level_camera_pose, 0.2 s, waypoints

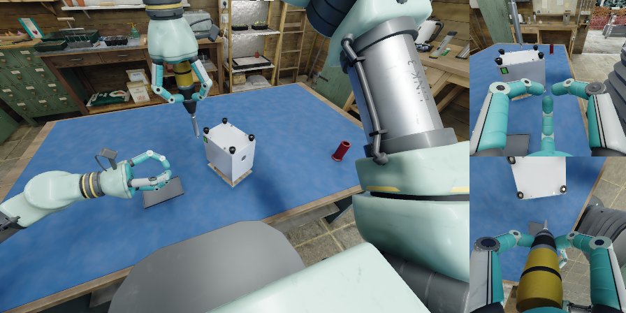R -112 189 364, 2 100 2, 11 2 -99, 31, tips 0 -31 134, 20 8 133, -13 12 131. L -176 353 277, 90 19 40, 44 -49 -75, 14, tips 0 15 133, 13 -8 133, -13 -7 132. Base. Head -19 47. Camera 572, 0 73 68, 100 0 0
R472547341502600502511502401031t500500500i500500500m500500500 L456588319590519540544451425014t500500500i500500500m500500500 B500500500 E500500

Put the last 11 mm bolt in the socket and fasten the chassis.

R476552355503600503508503400016t500516493i482488485m514486484 L444587313590519540543451424014m500499500 E501500
